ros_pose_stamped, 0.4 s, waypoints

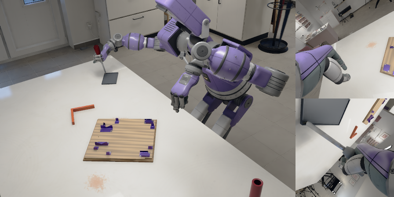R 434 -660 139, 88 -46 -15, 40 86 -30, 0, tips 35 64 102, 21 41 64, 6 40 64, -10 38 59. L 471 331 319, 0 0 -100, -97 -25 0, 5, tips 15 -32 124, 15 -62 125, 7 -44 74, -10 -41 66. Base. Camera 1052 1084 983, -43 -72 -55, -84 54 -6
right_pose: {position: {x: 0.4339, y: -0.6596, z: 0.1393}, orientation: {x: 0.065, y: 0.755, z: -0.252, w: 0.601}}
right_gripper: {position: 0.0000}
right_thumb: {thumb_x: 0.0349, thumb_y: 0.0644, thumb_z: 0.1021}
right_index: {index_x: 0.0205, index_y: 0.0411, index_z: 0.0641}
right_middle: {middle_x: 0.0057, middle_y: 0.0403, middle_z: 0.0639}
right_ring: {ring_x: -0.0100, ring_y: 0.0376, ring_z: 0.0586}
left_pose: {position: {x: 0.4709, y: 0.3306, z: 0.3189}, orientation: {x: 0.792, y: -0.611, z: 0.000, w: 0.000}}
left_gripper: {position: 0.0054}
left_thumb: {thumb_x: 0.0150, thumb_y: -0.0323, thumb_z: 0.1242}
left_index: {index_x: 0.0154, index_y: -0.0616, index_z: 0.1251}
left_middle: {middle_x: 0.0067, middle_y: -0.0438, middle_z: 0.0740}
left_ring: {ring_x: -0.0098, ring_y: -0.0405, ring_z: 0.0662}
base: {forward: 0.0000, left: 0.0000, turn_left: 0.000}

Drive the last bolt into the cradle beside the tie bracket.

right_pose: {position: {x: 0.4177, y: -0.6712, z: 0.1468}, orientation: {x: 0.107, y: 0.725, z: -0.241, w: 0.636}}
right_thumb: {thumb_x: 0.0345, thumb_y: 0.0645, thumb_z: 0.1020}
right_index: {index_x: 0.0210, index_y: 0.0481, index_z: 0.0590}
right_middle: {middle_x: 0.0057, middle_y: 0.0471, middle_z: 0.0596}
right_ring: {ring_x: -0.0090, ring_y: 0.0386, ring_z: 0.0566}
left_pose: {position: {x: 0.4708, y: 0.3306, z: 0.3191}, orientation: {x: 0.792, y: -0.611, z: 0.000, w: 0.000}}
left_thumb: {thumb_x: 0.0152, thumb_y: -0.0316, thumb_z: 0.1241}
left_middle: {middle_x: 0.0067, middle_y: -0.0437, middle_z: 0.0740}
left_ring: {ring_x: -0.0098, ring_y: -0.0406, ring_z: 0.0657}
base: {forward: -0.0001, left: 0.0001, turn_left: 0.000}
